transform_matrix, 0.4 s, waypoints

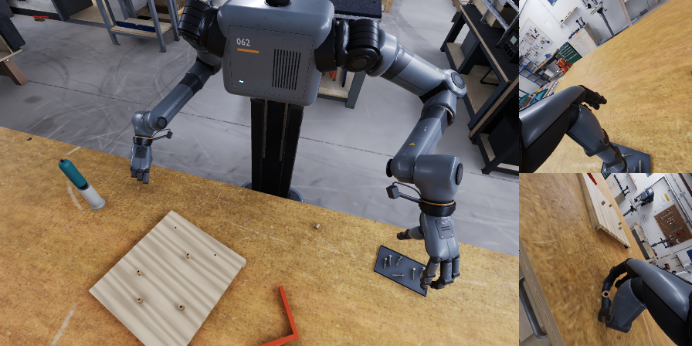R 293 -428 773, 19 -24 -95, 92 38 9, 1, tips 17 33 107, 25 56 108, 6 45 63, -14 43 56. L 456 446 951, 0 0 -100, -90 -43 0, 96, tips 17 13 122, 29 -106 123, 6 -107 125, -18 -107 121. Base. Camera 780 136 1542, -63 -15 -76, -25 97 2
right matrix: -0.337 0.922 0.192 0.293 0.894 0.378 -0.242 -0.428 -0.296 0.090 -0.951 0.773; gripper: 0.001; thumb: 0.017 0.033 0.107; index: 0.025 0.056 0.108; middle: 0.006 0.045 0.063; ring: -0.014 0.043 0.056
left matrix: 0.429 -0.903 -0.002 0.456 -0.903 -0.429 -0.002 0.446 0.001 0.003 -1.000 0.951; gripper: 0.096; thumb: 0.017 0.013 0.122; index: 0.029 -0.106 0.123; middle: 0.006 -0.107 0.125; ring: -0.018 -0.107 0.121
base: 0.000 0.000 0.000

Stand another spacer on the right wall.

right matrix: -0.262 0.899 0.351 0.294 0.797 0.407 -0.447 -0.429 -0.544 0.162 -0.823 0.772; gripper: 0.000; thumb: 0.018 0.039 0.105; index: 0.025 0.051 0.105; middle: 0.006 0.045 0.064; ring: -0.013 0.042 0.057
left matrix: 0.429 -0.903 -0.002 0.456 -0.903 -0.429 -0.003 0.446 0.002 0.003 -1.000 0.951
